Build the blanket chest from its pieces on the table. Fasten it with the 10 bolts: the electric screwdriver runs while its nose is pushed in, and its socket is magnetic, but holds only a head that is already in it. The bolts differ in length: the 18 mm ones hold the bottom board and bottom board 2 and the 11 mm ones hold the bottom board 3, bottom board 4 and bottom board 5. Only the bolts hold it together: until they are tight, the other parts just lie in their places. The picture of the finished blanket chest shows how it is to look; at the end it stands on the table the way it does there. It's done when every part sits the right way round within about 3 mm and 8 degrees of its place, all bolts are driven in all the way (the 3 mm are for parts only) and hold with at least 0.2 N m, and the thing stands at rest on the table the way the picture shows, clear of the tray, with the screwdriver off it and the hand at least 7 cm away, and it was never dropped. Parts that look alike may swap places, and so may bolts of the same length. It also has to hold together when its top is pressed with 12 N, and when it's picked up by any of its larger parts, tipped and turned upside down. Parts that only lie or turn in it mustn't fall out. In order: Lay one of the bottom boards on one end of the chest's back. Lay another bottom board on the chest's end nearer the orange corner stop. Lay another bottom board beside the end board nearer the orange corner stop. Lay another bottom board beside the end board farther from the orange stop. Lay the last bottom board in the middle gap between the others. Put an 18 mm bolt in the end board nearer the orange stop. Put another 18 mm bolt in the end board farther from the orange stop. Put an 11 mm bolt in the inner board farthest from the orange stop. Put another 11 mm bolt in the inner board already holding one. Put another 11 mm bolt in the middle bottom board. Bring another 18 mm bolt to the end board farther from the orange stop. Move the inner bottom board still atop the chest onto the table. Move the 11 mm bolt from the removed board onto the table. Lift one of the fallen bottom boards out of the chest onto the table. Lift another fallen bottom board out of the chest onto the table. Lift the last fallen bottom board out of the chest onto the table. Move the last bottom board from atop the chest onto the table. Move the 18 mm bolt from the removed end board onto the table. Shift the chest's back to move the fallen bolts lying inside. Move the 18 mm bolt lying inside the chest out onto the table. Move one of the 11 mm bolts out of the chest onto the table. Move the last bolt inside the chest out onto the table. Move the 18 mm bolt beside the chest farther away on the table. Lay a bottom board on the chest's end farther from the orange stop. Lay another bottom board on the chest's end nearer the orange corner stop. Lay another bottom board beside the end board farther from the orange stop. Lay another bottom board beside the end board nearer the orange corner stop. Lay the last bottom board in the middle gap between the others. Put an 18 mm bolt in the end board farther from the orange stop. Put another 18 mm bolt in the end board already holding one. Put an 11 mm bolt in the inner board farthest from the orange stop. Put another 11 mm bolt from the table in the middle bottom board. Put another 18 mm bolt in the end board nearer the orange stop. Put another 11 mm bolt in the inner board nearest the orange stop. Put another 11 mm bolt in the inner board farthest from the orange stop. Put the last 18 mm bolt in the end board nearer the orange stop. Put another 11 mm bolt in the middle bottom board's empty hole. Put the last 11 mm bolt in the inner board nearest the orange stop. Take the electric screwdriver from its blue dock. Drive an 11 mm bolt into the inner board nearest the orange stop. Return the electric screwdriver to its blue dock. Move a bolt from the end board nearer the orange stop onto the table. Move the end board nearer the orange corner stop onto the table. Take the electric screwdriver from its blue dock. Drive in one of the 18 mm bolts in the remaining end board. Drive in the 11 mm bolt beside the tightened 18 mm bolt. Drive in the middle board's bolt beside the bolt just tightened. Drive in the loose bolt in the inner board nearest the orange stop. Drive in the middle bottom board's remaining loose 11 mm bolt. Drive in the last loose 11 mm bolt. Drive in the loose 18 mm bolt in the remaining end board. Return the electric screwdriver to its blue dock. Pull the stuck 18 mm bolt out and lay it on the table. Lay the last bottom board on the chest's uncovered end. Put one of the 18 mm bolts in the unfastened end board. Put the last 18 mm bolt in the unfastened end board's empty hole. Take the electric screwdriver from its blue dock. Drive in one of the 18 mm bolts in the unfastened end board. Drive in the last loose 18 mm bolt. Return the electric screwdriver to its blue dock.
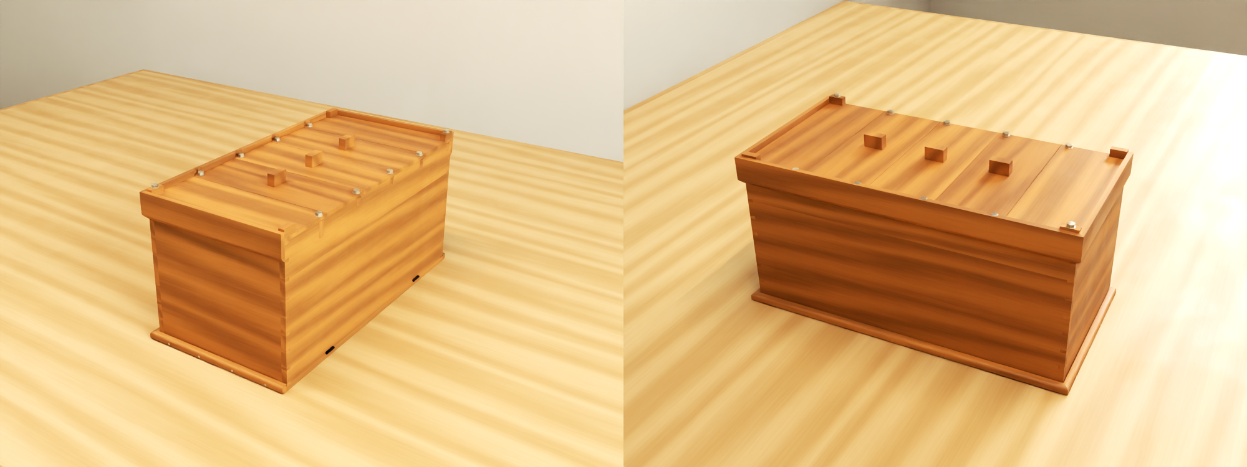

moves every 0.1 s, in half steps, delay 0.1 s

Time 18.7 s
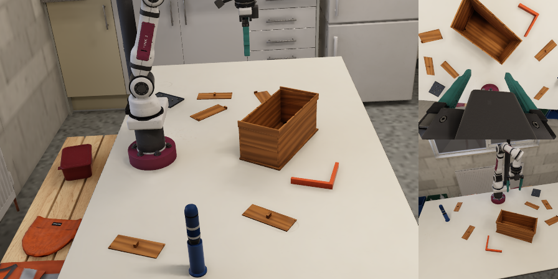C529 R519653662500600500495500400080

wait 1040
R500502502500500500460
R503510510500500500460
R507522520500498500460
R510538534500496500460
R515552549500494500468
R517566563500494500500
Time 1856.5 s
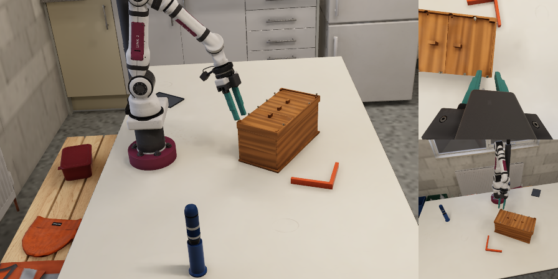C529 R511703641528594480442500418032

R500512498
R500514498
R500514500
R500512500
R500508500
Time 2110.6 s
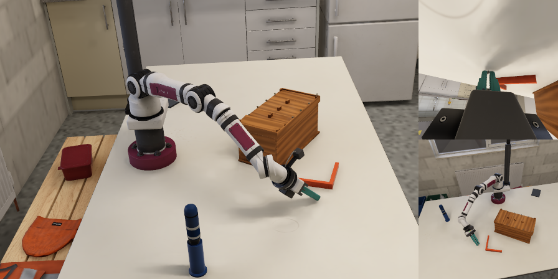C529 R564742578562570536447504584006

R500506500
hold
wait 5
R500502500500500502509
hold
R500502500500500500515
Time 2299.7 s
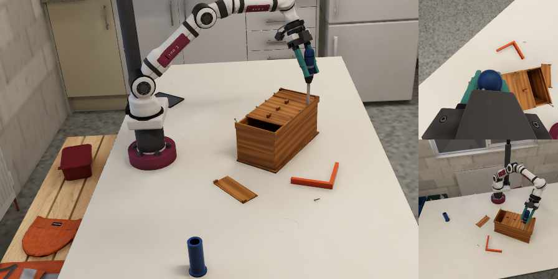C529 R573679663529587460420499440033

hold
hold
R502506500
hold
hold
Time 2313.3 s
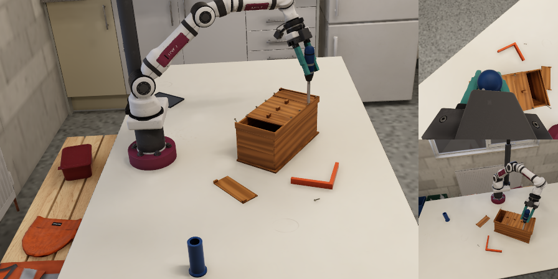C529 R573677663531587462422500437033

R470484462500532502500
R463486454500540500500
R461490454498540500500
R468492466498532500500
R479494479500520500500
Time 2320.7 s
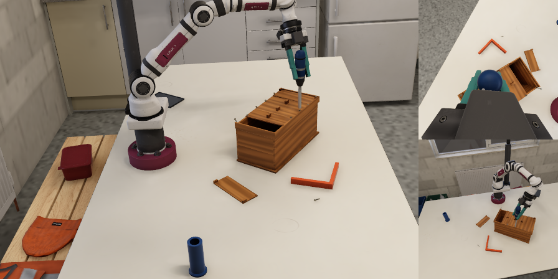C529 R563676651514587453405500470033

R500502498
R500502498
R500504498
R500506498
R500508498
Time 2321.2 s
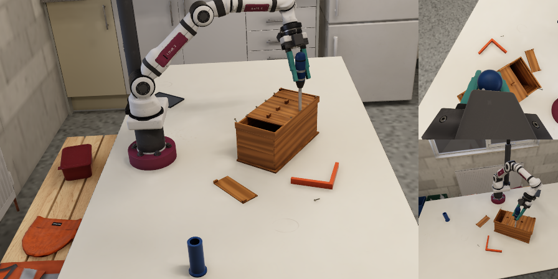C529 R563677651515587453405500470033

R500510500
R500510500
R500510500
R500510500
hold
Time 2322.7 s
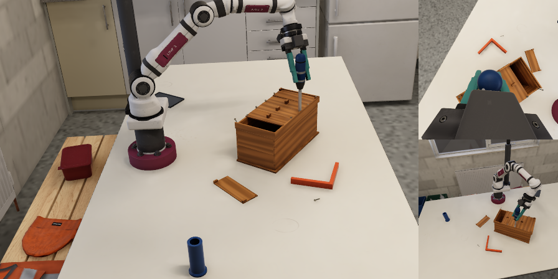C529 R563679651514587453405499470033

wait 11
R500504500
R500498500
R500494498
R500496498
R500498498
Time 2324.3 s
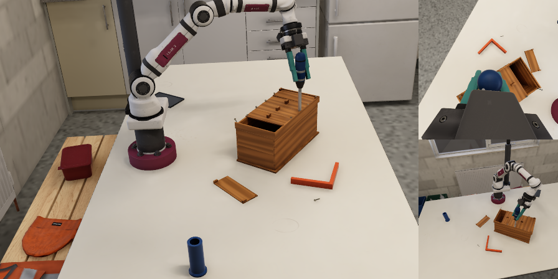C529 R563678650514587453405500470033

hold
hold
R498500502
R498504502
R500506500
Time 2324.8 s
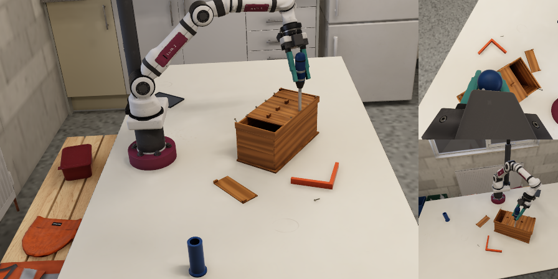C529 R563678650515587453405500470033

R500508500
R500510500
hold
R500510500
R502510500
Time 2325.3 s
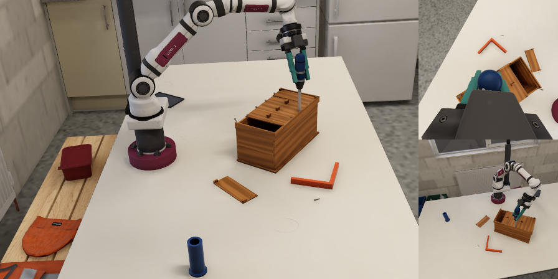C529 R563678651514587453405500470033

hold
hold
hold
hold
hold
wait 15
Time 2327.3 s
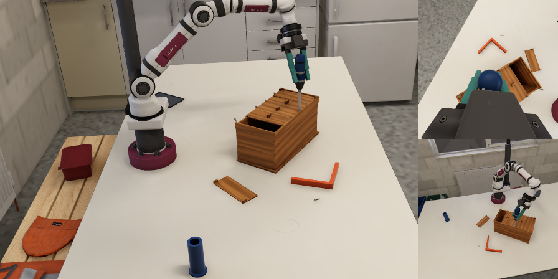C529 R563679651514587453405499470033

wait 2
R502504498
R504502498
R504498498
R504496498
R504494500
hold
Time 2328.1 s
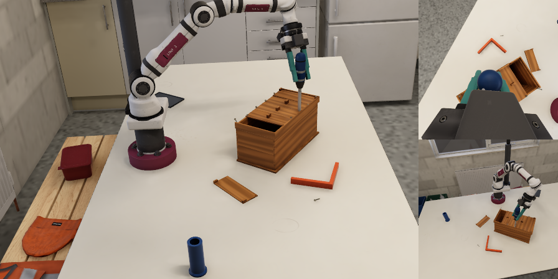C529 R563678650514588454405499470033

R500498500
hold
R500500498
R500504500
R500506500
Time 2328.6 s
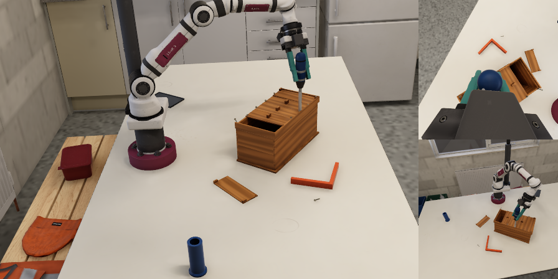C529 R563677650514587453405500470033

R500508500
R500508498
R500508498
R500510500
hold
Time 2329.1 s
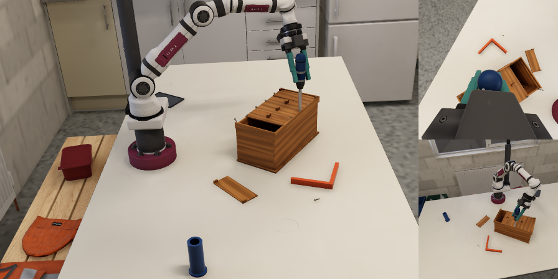C529 R563678650515587454405500470033

R502510500
hold
hold
hold
hold
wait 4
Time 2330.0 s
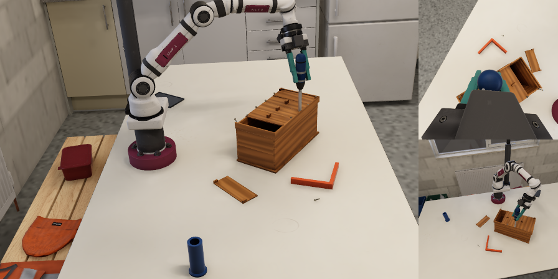C529 R563679650514587453405500470033

hold
hold
hold
hold
hold
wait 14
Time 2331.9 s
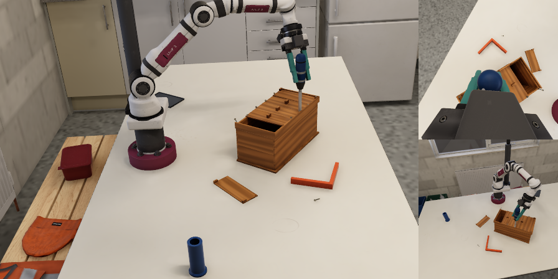C529 R563679650514587453405500470033

hold
hold
hold
hold
hold
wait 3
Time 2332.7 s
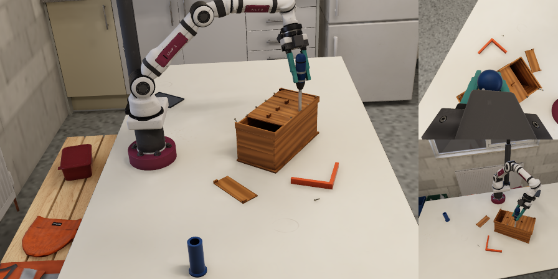C529 R563679650514587453405500470033

R502506498
R502502500
R500496500
R500490500
R500484502
R500478504
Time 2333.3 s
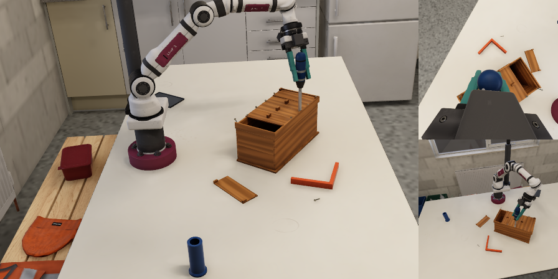C529 R563677650514587453405500470033

R500478504
R500482502
R500490502
hold
hold
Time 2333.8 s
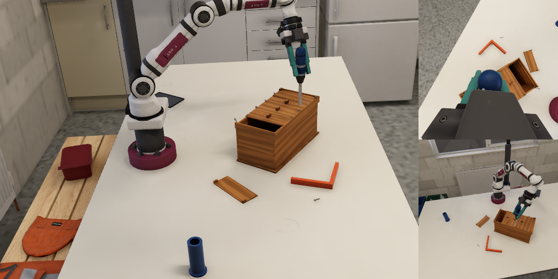C529 R563673651514587453405500470033

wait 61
R498502500
R496510500
R496516500
R498518500
R500512498
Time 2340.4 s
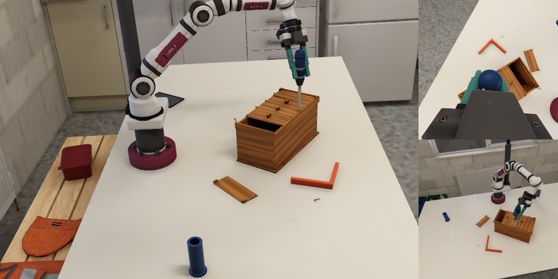C529 R563676651515587453405500470033

R502506498
R502504498
R502504500
R500504500
R500508500
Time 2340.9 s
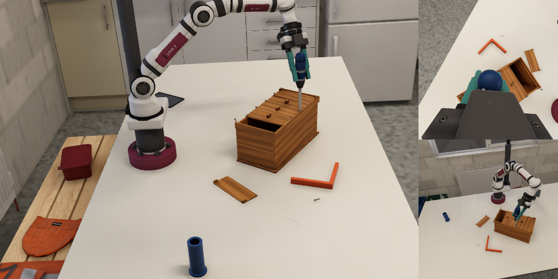C529 R563678651514587453405500470033

R500508500
R500508498
R500508498
R500510498
R502510500
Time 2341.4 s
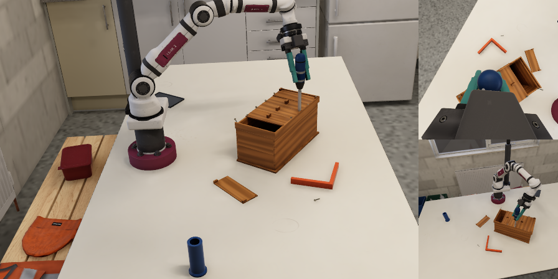C529 R563678651514587453405499470033

hold
R502508500
hold
hold
hold
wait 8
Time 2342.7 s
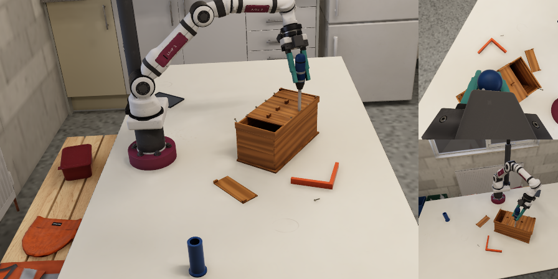C529 R563679651514587453405499470033

hold
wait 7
R502506500
R502502498
R504498498
R504496498
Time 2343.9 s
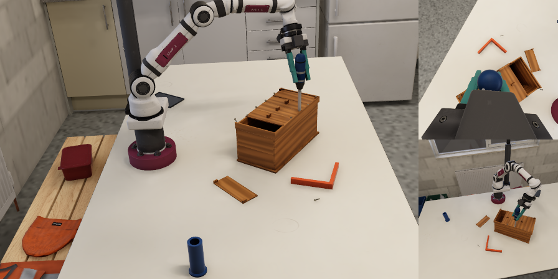C529 R563678651514588454405499470033

R504496498
hold
R502498500
hold
R500500500
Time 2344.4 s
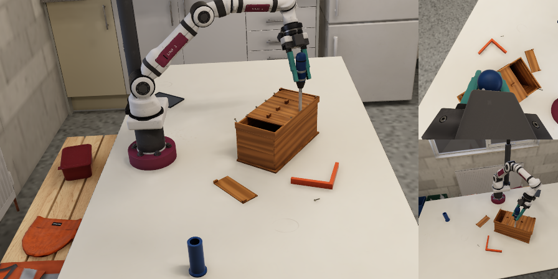C529 R563677650514587453405500470033

R500502500
R500506500
hold
R500506500
R500508500
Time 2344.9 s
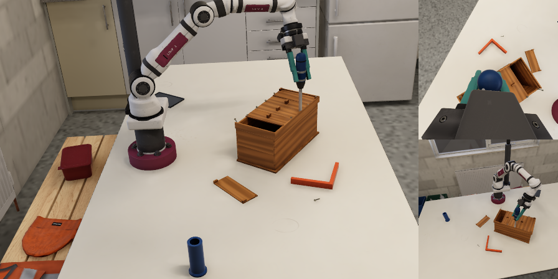C529 R563678650514587453405500470033

hold
R500508500
R502508498
R502508498
R500508498
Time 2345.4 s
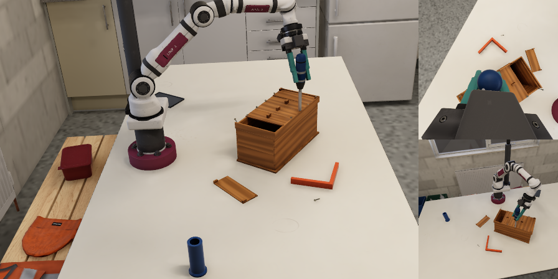C529 R563679650514587454405500470033

hold
hold
hold
hold
hold
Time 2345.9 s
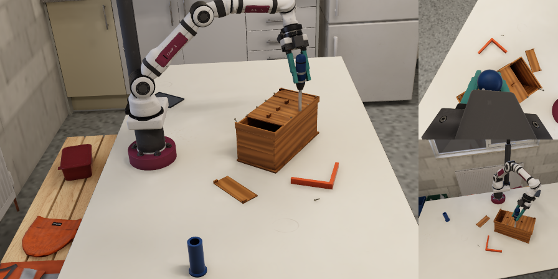C529 R563679650514587454405500470033

hold
hold
hold
R500506500
hold
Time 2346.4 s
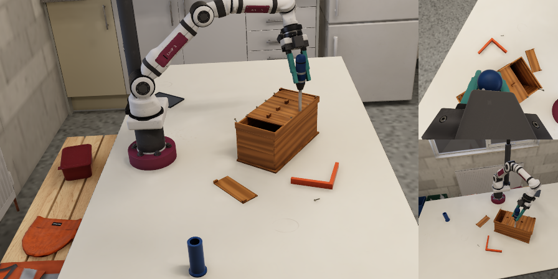C529 R563679650514587454405500470033

hold
R500506500
hold
hold
hold
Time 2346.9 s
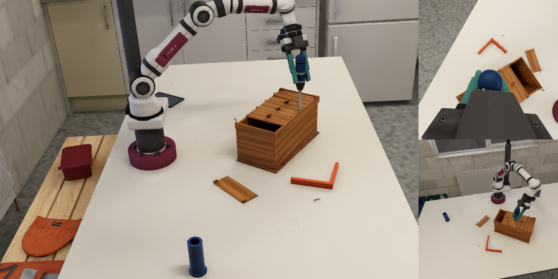C529 R563679650515587453405500470033

R500506500
R500508500
hold
hold
hold
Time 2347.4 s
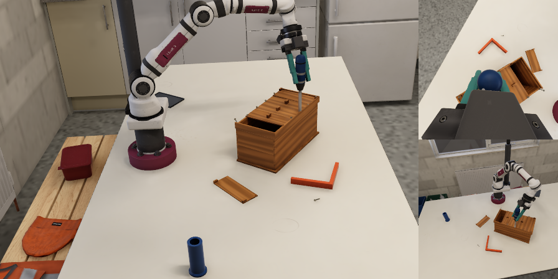C529 R563679650515587453405500470033

hold
hold
hold
R502508500
hold
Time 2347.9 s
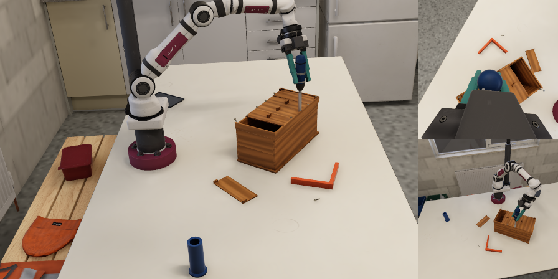C529 R563680650515587453405500470033

hold
hold
hold
hold
hold
